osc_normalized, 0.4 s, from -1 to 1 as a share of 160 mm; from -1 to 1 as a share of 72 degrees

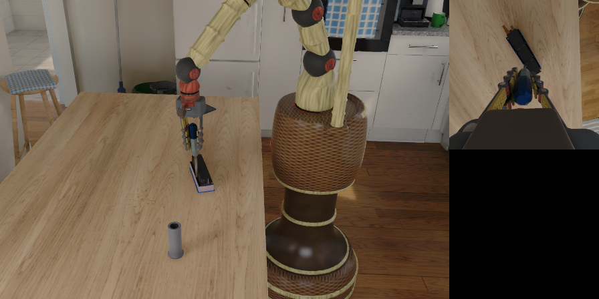R 498 342 176, -5 -5 -100, -97 23 3, 29. Base. Camera 330 1735 944, 4 -87 -49, -100 -5 1

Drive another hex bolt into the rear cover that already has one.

[0.000, 0.000, 0.000, 0.000, 0.000, 0.000, 0.78, 0.000, 0.000, 0.000]
